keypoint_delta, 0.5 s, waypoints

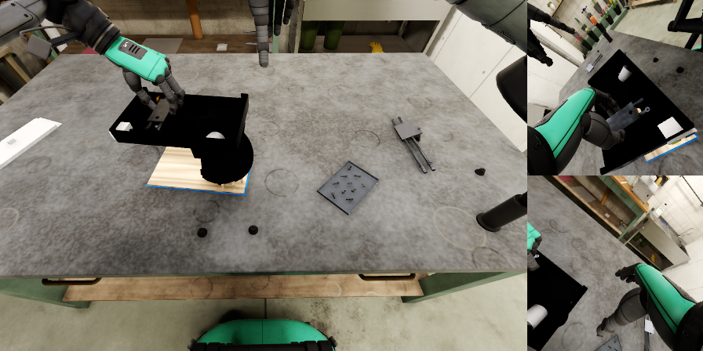R 0 172 426, 0 100 0, -2 0 100, 96, tips 15 -12 123, 21 106 124, 4 106 125, -13 107 122, -28 104 102. L -225 305 428, 2 100 8, -99 1 13, 32, tips 14 -22 124, 23 -69 125, 6 -69 125, -10 -43 56, -22 -42 50. Base. Camera 485, 0 80 61, 100 0 0

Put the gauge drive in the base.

R500500500 L500502503513499491484500495t502482496i498508498m500510496r500500500l501501501 B500500500
